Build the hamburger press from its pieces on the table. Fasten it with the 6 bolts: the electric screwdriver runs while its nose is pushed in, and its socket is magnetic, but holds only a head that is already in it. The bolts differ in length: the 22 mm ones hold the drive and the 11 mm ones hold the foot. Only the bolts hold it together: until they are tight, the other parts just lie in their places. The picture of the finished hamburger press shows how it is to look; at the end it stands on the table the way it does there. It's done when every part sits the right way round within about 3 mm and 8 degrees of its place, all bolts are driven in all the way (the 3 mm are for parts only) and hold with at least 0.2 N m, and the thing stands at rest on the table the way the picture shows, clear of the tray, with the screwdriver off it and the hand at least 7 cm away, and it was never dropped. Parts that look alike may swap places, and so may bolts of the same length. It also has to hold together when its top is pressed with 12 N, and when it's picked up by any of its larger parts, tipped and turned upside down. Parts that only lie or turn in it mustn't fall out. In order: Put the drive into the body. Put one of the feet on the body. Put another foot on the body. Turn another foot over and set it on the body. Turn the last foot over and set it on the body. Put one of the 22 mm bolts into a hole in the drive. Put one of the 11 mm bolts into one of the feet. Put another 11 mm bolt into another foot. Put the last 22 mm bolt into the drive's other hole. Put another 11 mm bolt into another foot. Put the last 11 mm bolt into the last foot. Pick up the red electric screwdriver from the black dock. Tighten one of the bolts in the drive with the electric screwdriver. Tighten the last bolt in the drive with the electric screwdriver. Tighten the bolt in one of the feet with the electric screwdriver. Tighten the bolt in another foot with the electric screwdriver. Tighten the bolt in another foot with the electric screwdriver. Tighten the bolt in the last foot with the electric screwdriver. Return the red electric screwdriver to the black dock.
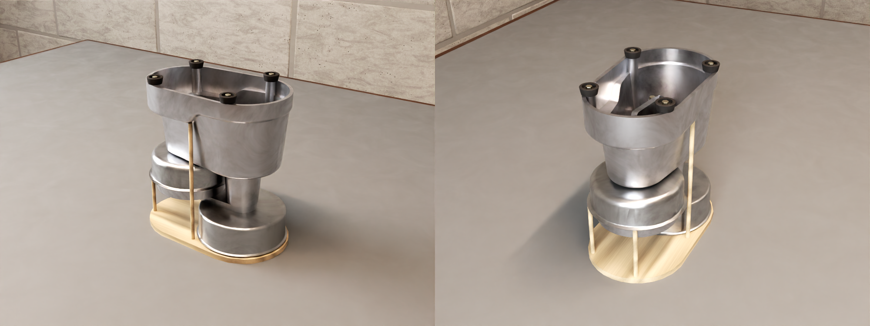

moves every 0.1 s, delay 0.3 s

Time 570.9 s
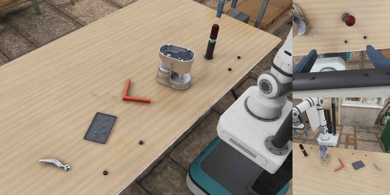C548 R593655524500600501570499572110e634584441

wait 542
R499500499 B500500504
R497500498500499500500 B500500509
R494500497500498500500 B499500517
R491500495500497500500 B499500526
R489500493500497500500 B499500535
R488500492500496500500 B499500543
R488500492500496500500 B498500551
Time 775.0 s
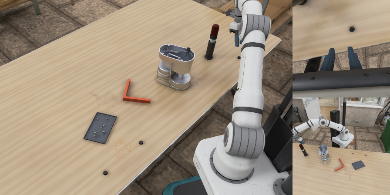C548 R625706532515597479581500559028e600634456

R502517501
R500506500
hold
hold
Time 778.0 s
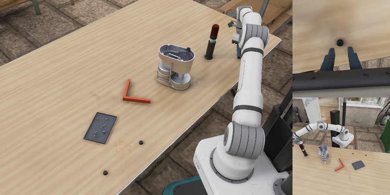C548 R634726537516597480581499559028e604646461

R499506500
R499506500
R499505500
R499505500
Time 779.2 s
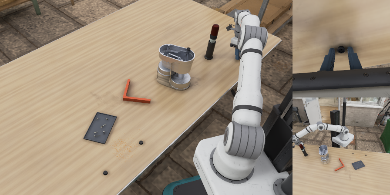C548 R633731537516597480581499559028e604648462

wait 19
R500499500
R500498500
hold
R500499500500500500497
hold
hold
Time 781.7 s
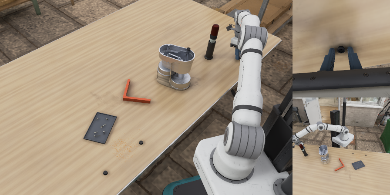C548 R633731537516597480581499559028e604648462

R500499500500500500497
hold
R500500500500500500497
hold
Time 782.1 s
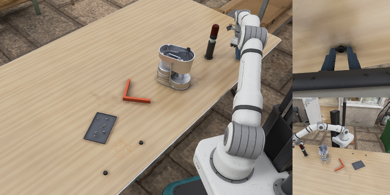C548 R633731537515597480581499559025e604648462

R500500500500500500497
hold
hold
hold
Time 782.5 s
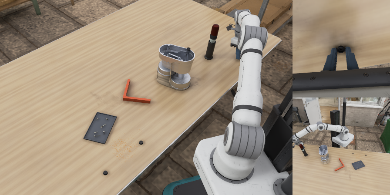C548 R633731537515597480581499559017e604648462

R499500500500500500497
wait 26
R500497500
R501493500
R499484499501501500500
R495473497502502501500
R488463494503502502500
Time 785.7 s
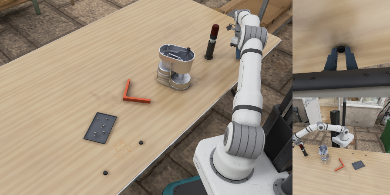C548 R633730537515597480581499559017e604648462

R480458491505503504500
R472459488506503504500
R466463485507503504500
R461469484506503504500
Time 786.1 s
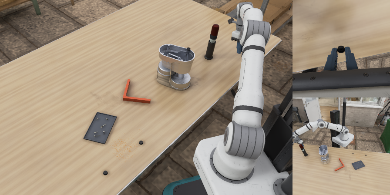C548 R630718535513598483582499557017e603640458

R458472483505503504500
R457475483505502504500
R455476481504502503500
R454477480504502503500
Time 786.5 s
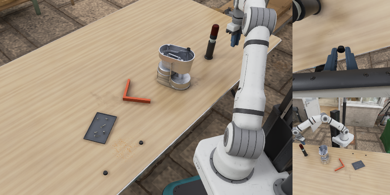C548 R617705530507599491585498553017e597621447

R453479480503502502500
R454481480502502502500
R453483482501502502500
R453484482500502501500
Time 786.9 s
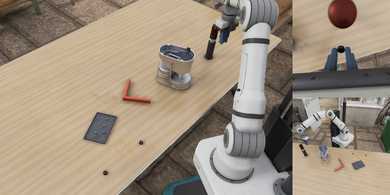C548 R596694521502600499586499550017e589608435

R453486481500502500500
R452487481499502500500
R452487481498502500500
R452488481497502499500
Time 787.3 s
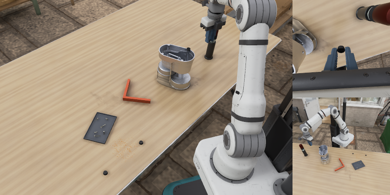C548 R576686513501600501588499548017e581600425

R453489481497503499500
R453490482496503499500
R452490481494502498500
R451493480493502497500
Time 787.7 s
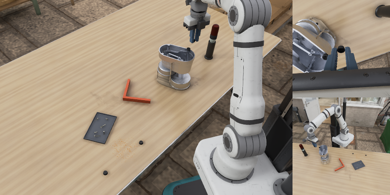C548 R555681504502600498589499545017e574597419

R451496480492503497500
R455501481491504497500
R461507483491504497500
R472511487493504498500
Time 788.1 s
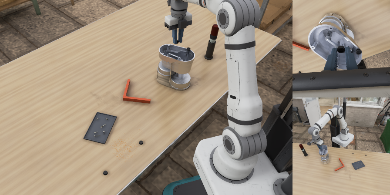C548 R535678496506599490591499541017e566598418

R486512493496502499500
R496508498498501500500
R499504500
hold
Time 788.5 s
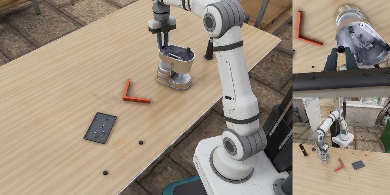C548 R520681490509597479593499536017e557602422

hold
hold
hold
hold
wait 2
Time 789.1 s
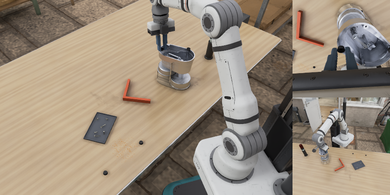C548 R520682490509597478593500536017e556603423

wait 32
R500501498
R501502497
R502504495
R503505494
R502505495
R501505497
R500503498
